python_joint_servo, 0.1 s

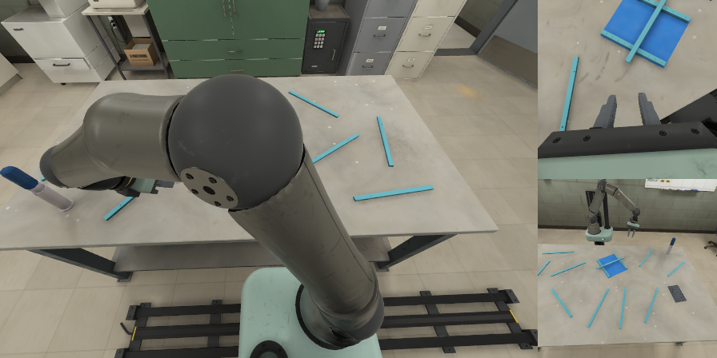R joints -63 24 6 98 -36 65 110, 334 432 199, 45 -20 -87, -39 -92 0, 34. Torso joints 430. Base. Camera 5 149 671, 57 -1 -82, -2 -100 0
arm.servo_j([-1.101, 0.422, 0.108, 1.710, -0.633, 1.129, 1.917])
arm.gripper.move(0.034)
torso.move(0.430)
base.move(0.000, 0.000, 0.000)

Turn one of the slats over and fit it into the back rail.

arm.servo_j([-1.209, 0.565, 0.064, 1.625, -0.719, 1.204, 2.122])
